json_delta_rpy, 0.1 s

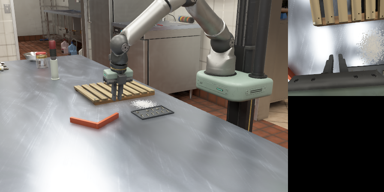R 650 62 57, 1 -18 -98, -100 -1 -1, 14. Base. Camera 1164 1214 455, -46 -83 -30, -87 49 0

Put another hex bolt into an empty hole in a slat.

{"arm": {"position": {"x": -5.5, "y": 11.3, "z": 0.0}, "rotation": {"roll": -3.6, "pitch": 0.0, "yaw": 0.0}}}
